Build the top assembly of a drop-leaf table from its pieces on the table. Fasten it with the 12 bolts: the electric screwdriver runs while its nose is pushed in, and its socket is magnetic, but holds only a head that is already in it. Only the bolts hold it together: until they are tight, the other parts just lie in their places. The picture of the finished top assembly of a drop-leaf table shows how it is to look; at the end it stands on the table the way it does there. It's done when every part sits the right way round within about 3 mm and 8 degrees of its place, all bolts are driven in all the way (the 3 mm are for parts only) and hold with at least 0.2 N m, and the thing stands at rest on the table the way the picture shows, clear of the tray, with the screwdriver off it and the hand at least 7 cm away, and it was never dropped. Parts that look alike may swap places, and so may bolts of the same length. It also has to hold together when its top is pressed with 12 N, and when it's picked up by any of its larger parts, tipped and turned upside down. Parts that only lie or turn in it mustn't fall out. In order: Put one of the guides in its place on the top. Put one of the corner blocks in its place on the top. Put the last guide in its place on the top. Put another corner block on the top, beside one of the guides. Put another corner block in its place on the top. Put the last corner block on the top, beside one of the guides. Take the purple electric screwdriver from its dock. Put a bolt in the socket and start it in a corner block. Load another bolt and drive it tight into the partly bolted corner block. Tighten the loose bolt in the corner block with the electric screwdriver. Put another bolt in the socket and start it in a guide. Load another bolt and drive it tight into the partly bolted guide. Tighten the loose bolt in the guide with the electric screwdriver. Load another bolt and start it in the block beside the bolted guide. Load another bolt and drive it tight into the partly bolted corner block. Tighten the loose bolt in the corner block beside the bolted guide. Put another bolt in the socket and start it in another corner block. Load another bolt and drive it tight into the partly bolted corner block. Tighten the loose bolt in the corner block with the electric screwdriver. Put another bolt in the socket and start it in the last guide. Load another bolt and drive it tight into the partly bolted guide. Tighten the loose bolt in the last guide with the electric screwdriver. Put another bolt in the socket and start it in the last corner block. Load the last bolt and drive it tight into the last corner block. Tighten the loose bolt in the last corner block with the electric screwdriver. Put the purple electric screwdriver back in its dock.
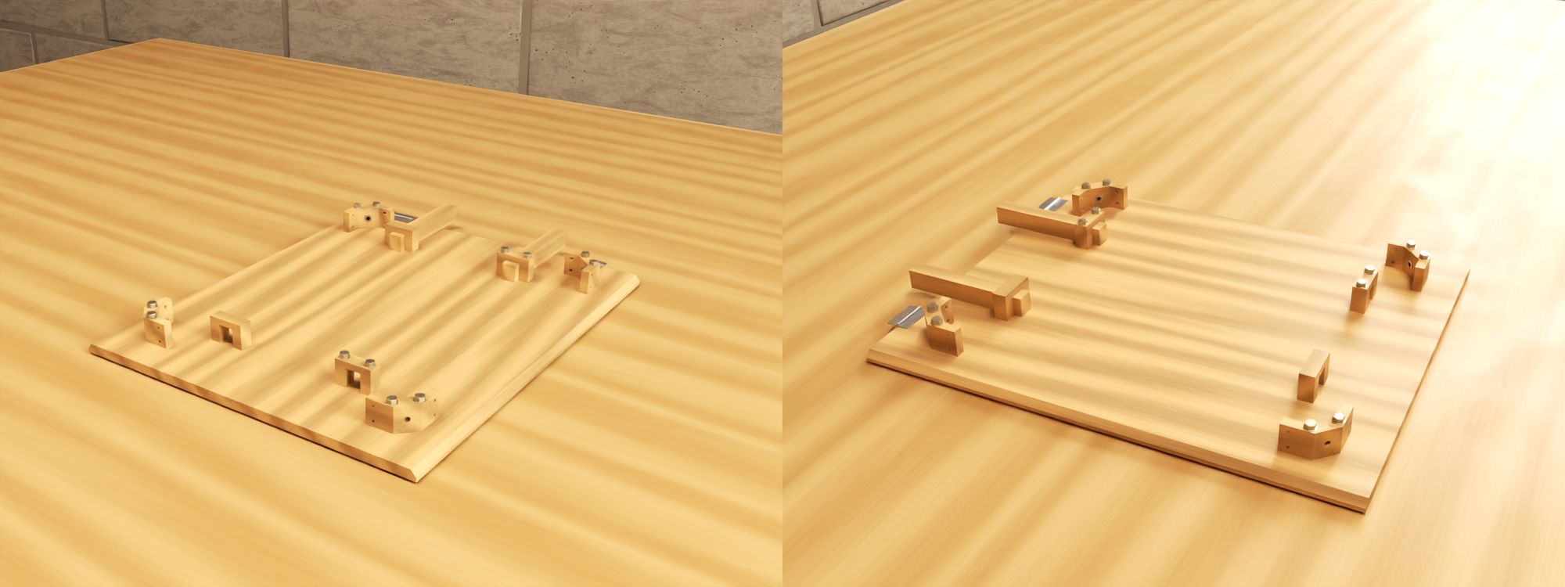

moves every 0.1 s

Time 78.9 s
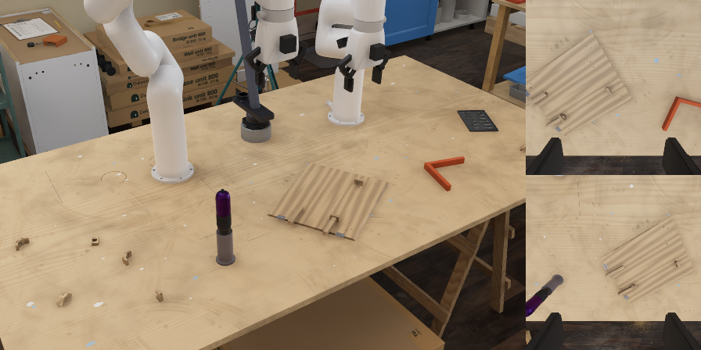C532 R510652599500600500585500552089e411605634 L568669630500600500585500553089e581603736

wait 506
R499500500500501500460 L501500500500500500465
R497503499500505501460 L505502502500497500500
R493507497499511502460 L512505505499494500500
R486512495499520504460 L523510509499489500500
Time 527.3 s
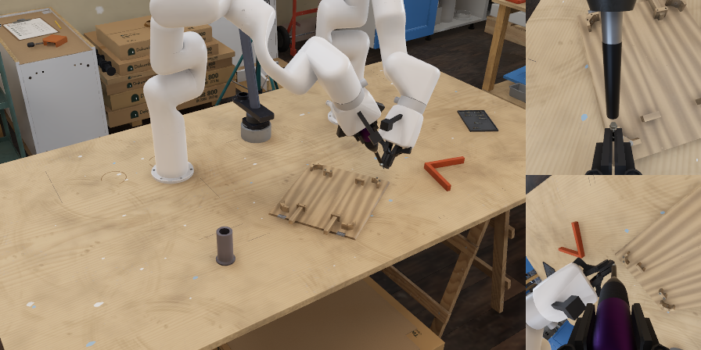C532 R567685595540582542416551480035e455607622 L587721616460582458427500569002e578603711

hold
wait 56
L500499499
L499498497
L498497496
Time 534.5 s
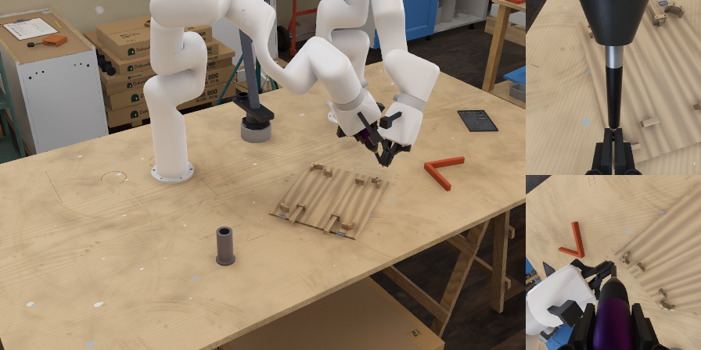C532 R567685595540582542416551480035e455607622 L586718615460582459427500569002e577603712

L499498498
hold
hold
hold
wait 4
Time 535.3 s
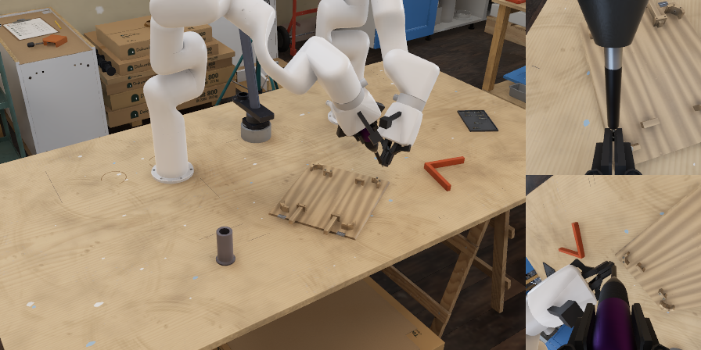C532 R567685594540582541416551480035e455607622 L585718614460582459427500569002e577603712

hold
hold
hold
R500500501501500499500
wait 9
R501500501
hold
hold
hold
hold
hold
hold
hold
hold
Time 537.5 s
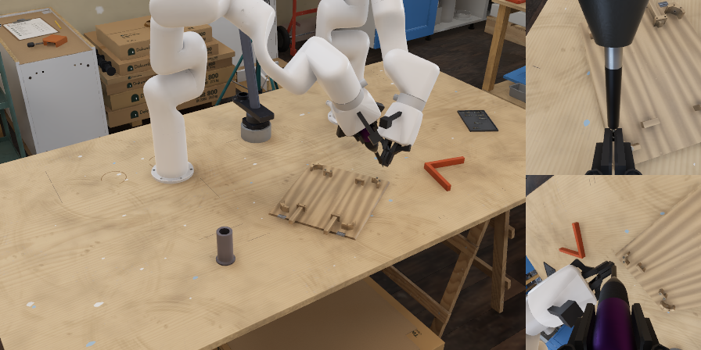C532 R567685594540582542417551480035e455607623 L586718614460582459427500569002e577603712

R501500501499498499500
R501500501496492496500
R501501501494485493500
R500501500492481490500
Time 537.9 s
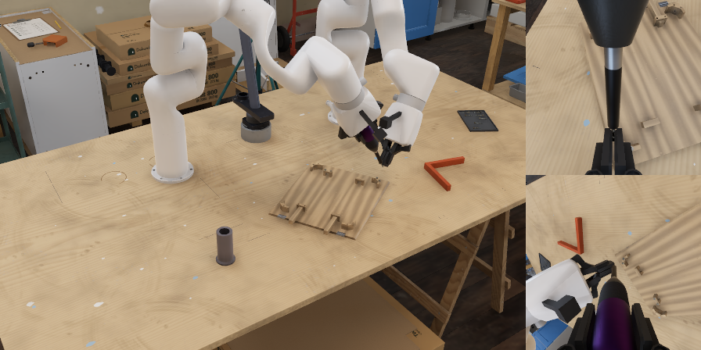C532 R567685594540582542424555465035e455607622 L585718614461582459427500569002e577603712

R500501501491479489500
R500500501490478489500
R501500501490478489500
R500501500491478488500
